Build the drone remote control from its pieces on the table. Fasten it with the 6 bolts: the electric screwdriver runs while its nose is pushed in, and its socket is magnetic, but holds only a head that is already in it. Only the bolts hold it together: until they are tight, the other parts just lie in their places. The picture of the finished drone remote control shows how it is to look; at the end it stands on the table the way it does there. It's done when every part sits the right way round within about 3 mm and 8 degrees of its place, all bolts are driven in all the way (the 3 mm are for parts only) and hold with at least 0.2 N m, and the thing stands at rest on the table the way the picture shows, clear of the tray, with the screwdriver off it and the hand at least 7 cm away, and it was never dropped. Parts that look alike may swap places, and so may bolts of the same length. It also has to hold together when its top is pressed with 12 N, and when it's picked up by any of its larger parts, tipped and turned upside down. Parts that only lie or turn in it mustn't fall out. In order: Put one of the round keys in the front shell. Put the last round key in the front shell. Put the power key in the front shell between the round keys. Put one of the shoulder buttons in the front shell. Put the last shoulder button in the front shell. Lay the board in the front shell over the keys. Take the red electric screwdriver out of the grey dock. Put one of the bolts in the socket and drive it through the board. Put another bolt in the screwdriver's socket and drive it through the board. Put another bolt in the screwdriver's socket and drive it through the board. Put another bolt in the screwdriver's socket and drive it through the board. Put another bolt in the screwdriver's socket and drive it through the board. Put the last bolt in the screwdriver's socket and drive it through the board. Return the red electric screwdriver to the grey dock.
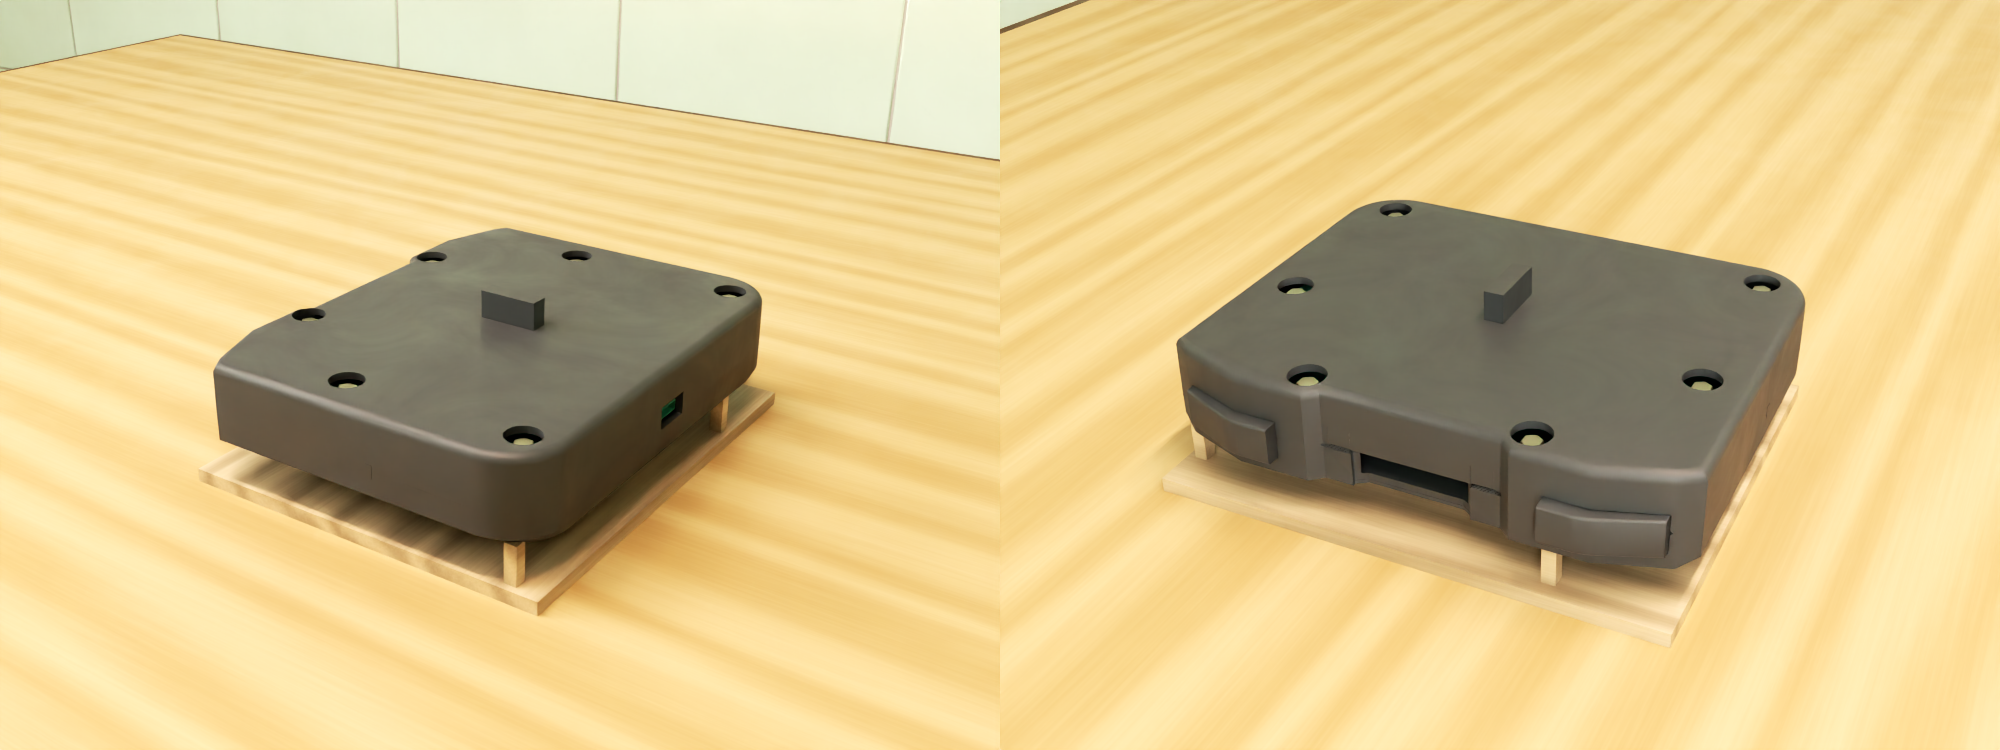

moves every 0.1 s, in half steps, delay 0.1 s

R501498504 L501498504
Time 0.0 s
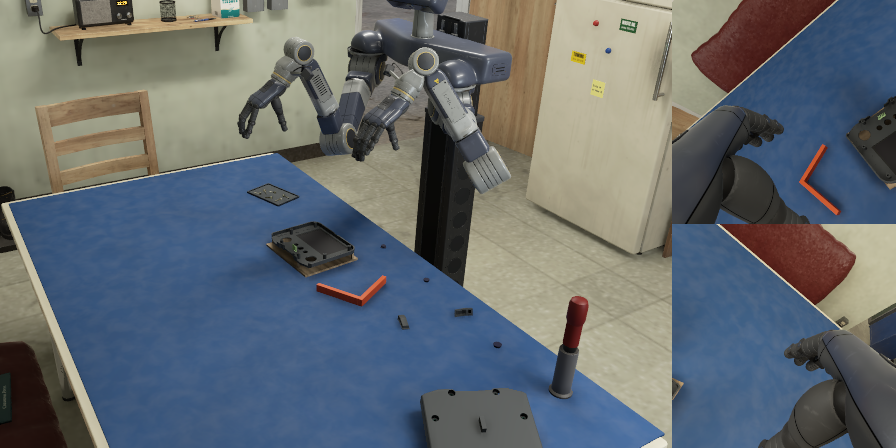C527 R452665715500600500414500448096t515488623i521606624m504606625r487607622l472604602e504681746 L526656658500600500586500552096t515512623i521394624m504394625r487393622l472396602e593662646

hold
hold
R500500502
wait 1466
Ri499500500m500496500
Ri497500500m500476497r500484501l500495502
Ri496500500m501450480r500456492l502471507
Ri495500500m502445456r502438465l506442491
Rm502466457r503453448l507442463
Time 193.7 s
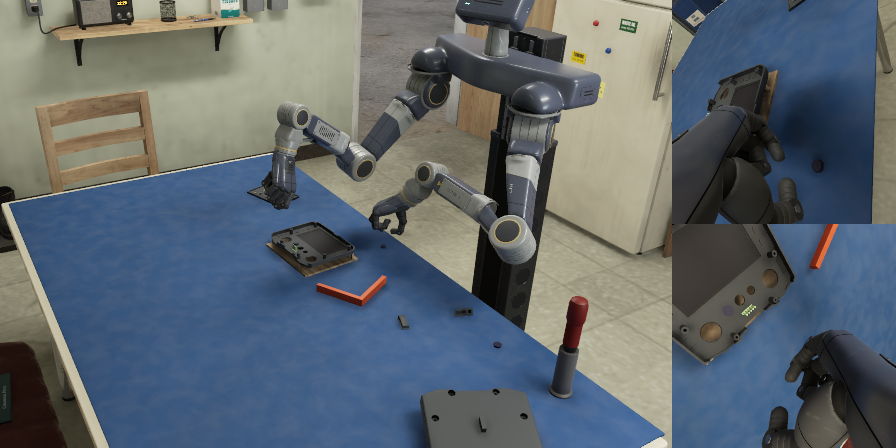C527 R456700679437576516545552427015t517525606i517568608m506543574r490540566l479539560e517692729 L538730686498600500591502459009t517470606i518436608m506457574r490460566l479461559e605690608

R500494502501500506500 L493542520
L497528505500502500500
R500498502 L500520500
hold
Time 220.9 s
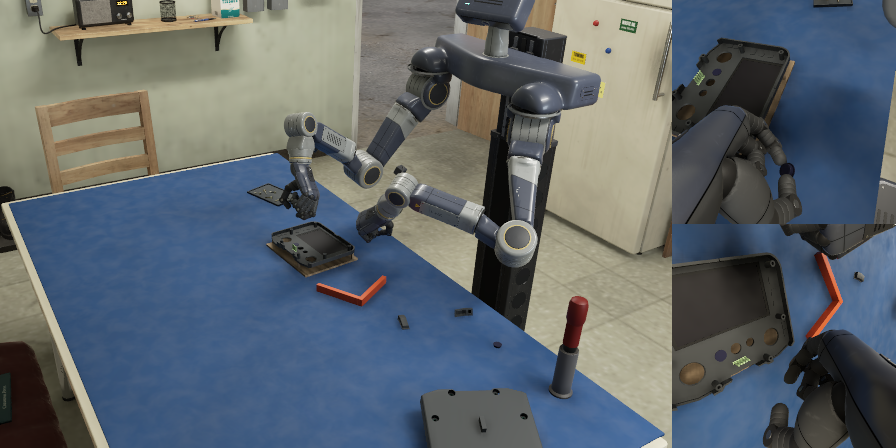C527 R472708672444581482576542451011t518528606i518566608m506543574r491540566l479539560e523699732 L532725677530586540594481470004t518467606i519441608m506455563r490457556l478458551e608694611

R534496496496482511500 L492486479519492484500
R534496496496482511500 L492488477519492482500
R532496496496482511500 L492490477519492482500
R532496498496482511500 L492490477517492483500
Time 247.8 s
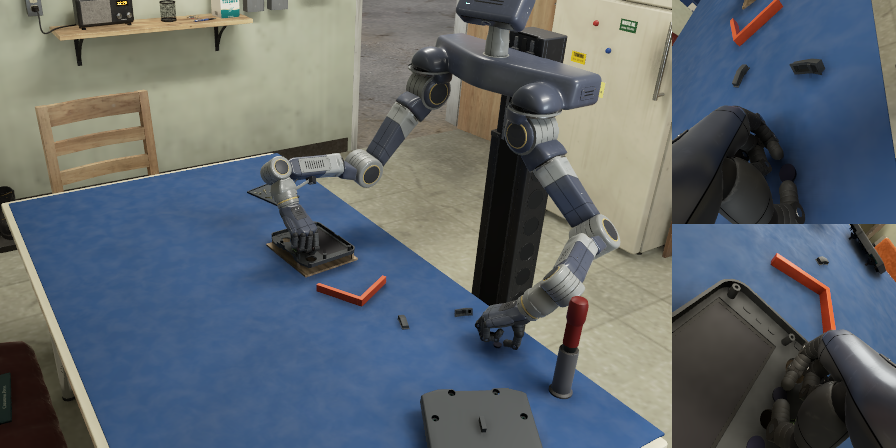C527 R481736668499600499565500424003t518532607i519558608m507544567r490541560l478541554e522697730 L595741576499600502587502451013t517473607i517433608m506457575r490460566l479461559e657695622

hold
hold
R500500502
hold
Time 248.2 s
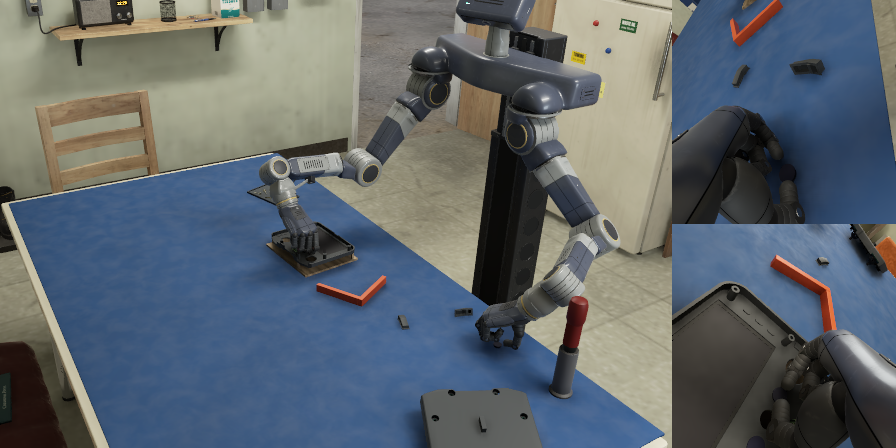C527 R481735668500600500565500424003t518532607i519558608m507544567r490541560l478541554e521697730 L595741576498600502587502451013t517473607i517433608m506457575r490460566l479461559e657695622

hold
hold
hold
hold
hold
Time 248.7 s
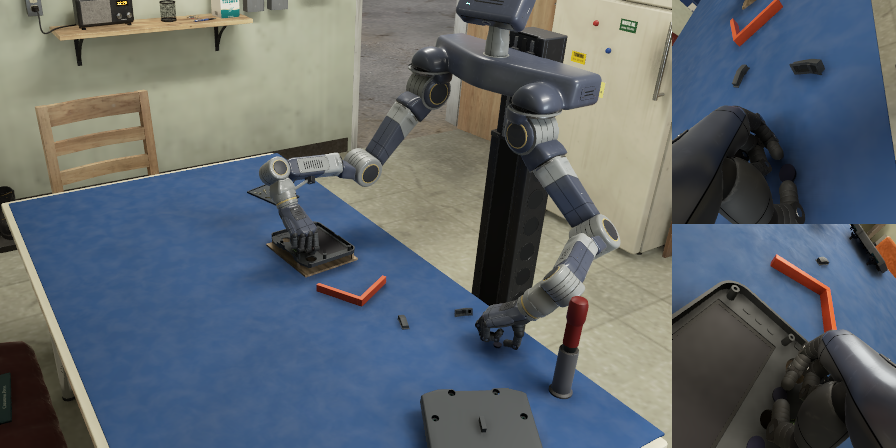C527 R481735668500600500565500424003t518532607i519558608m507544567r490541560l478541554e521697730 L595741576499600502587502451013t517473607i517433608m506457575r490460566l479461559e657695622

hold
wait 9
Rt500502499
hold
hold
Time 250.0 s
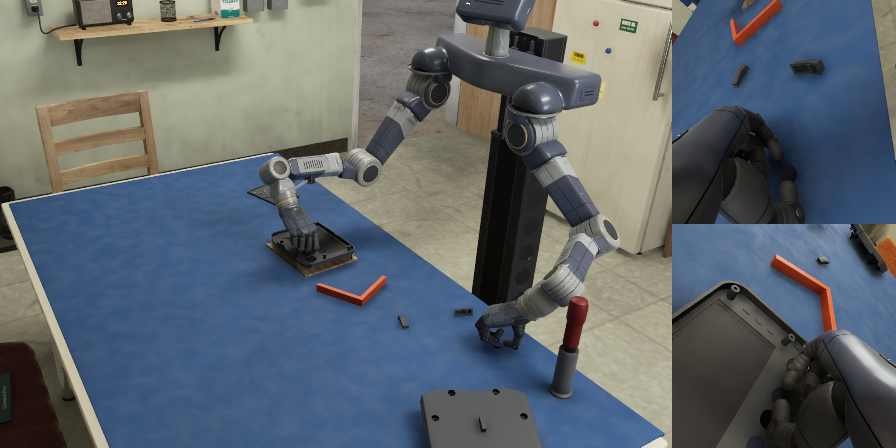C527 R481735668500600500565500424003t518532607i519558608m507544567r490541560l478541554e521697730 L595741576499600502587502451013t517473607i517433608m506457575r490460566l479461559e657695622

hold
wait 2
Rt500502498
hold
Ri500497499
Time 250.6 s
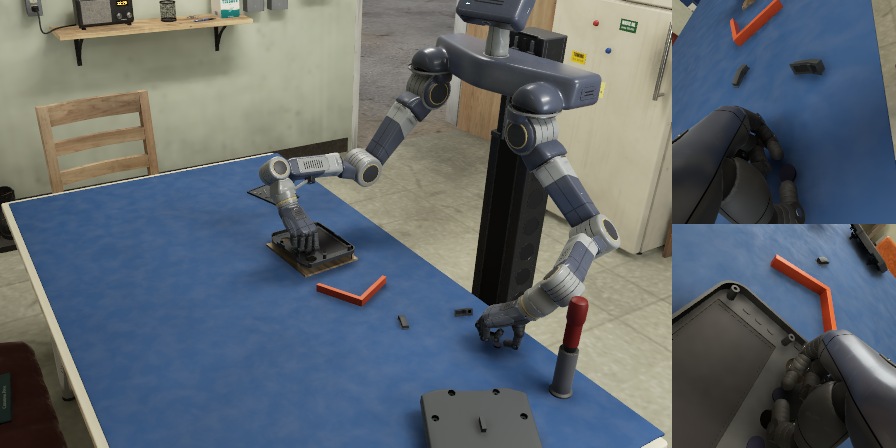C527 R481735668500600500565500424003t518533607i519558608m507544567r490541560l478541554e521697730 L595741576499600502587502451013t517473607i517433608m506457575r490460566l479461559e657695622

hold
hold
hold
Rt500501499
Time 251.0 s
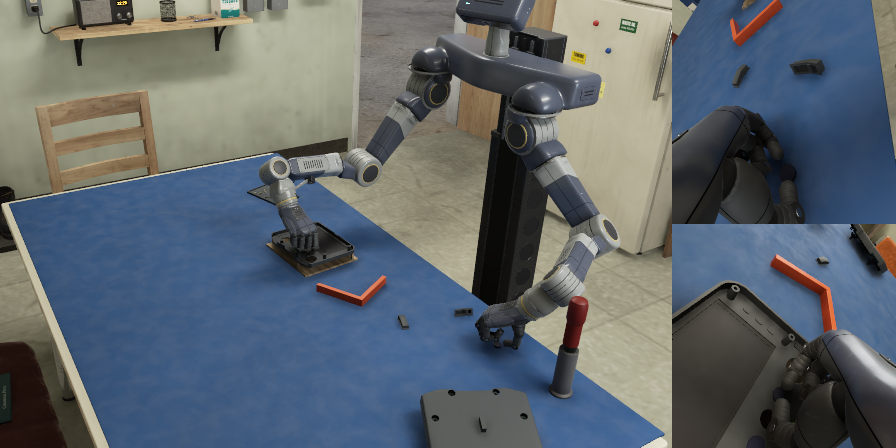C527 R481735668500600500565500424003t518533607i518558608m507544567r490541560l478541554e521697730 L595741576499600502587502451013t517473607i517433608m506457575r490460566l479461559e657695622

hold
hold
Ri501496498
hold
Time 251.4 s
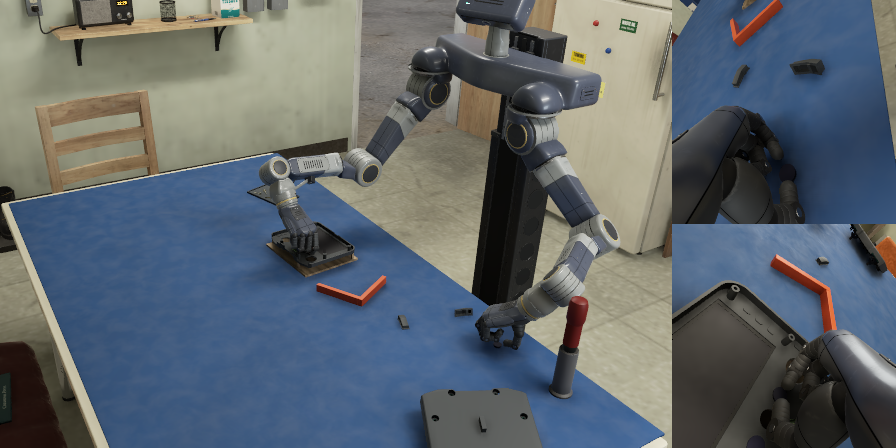C527 R481735668500600500565500424003t518533607i518558608m507544567r490541560l478541554e521697730 L595741576499600502587502451013t517473607i517433608m506457575r490460566l479461559e657695622

hold
hold
hold
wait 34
L500500502498502500500
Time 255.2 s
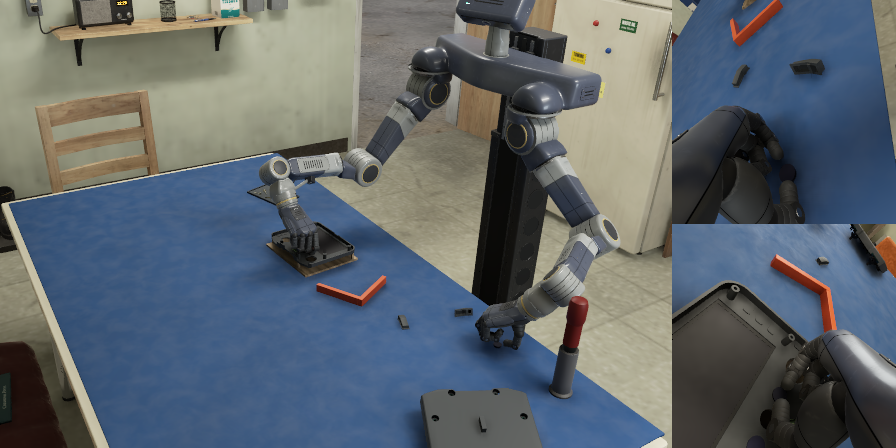C527 R481735668500600500565500424003t518533607i519558608m507544567r490541560l478541554e521697730 L595741576499600502587502451013t517473607i517433608m506457575r490460566l479461559e657695622

L500502500
L500504500
L500506500
L500506500
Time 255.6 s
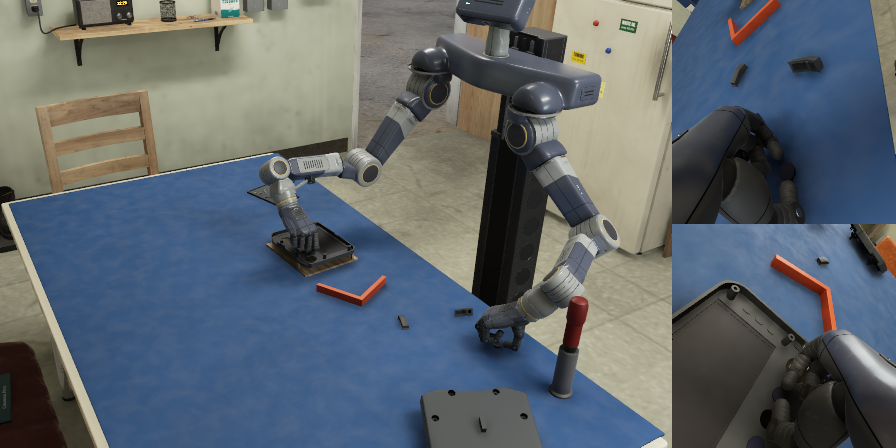C527 R481735668500600500565500424003t518533607i519558608m507544567r490541560l478541554e521697730 L595742576498600501587502450013t517473607i517433608m506457575r490460566l479461559e657695622

L500504502
hold
hold
Lt500496500i500505500
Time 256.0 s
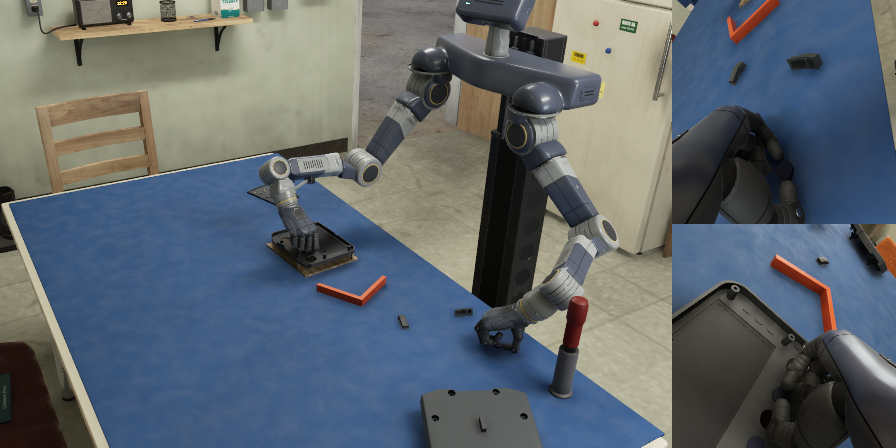C527 R481735668500600500565500424003t518533607i519558608m507544567r490541560l478541554e521697730 L595743576498600501587502450013t517473607i517433608m506457575r490460566l479461559e657695622

hold
Li500505500
Lt500498500i501505500
Rt499501499 Li500501500
